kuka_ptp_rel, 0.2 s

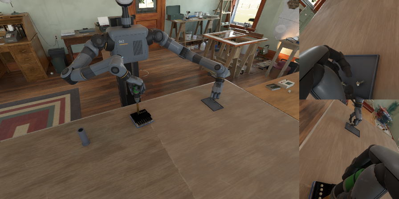R joints 29 54 -30 133 76 -74 -11, 442 -71 200, -1 1 -100, 24 97 1, 26, tips 17 17 124, 24 58 125, 6 60 124, -14 43 56. L joints 7 57 0 74 89 -70 -64, 510 517 24, 0 0 -100, -69 73 0, 5, tips 17 -31 107, 25 -61 109, 6 -44 75, -13 -41 66. Torso joints 646. Base. Camera 1181 -288 722, -74 30 -60, 38 92 -2

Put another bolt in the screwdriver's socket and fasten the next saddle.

R: PTP_REL {A1 -0.24, A2 0.02, A3 -0.12, A4 -0.12, A5 -0.16, A6 0.21, A7 -0.27}
R: GRIP(11.1)
L: GRIP(4.4)
